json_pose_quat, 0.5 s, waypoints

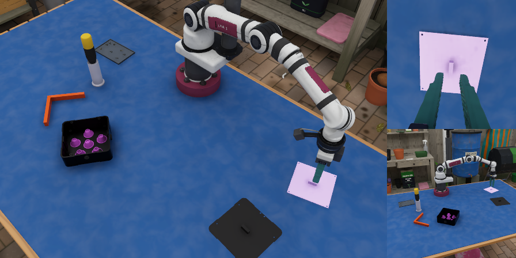R 100 564 55, -1 5 -100, -95 -30 -1, 26. Camera 776 697 961, -47 -44 -77, -68 73 0
{"arm": {"position": [0.100, 0.564, 0.055], "rotation": [0.017, -0.805, 0.592, 0.018], "gripper": 0.026}}

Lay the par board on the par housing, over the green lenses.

{"arm": {"position": [0.099, 0.564, 0.051], "rotation": [0.018, -0.805, 0.592, 0.021], "gripper": 0.022}}
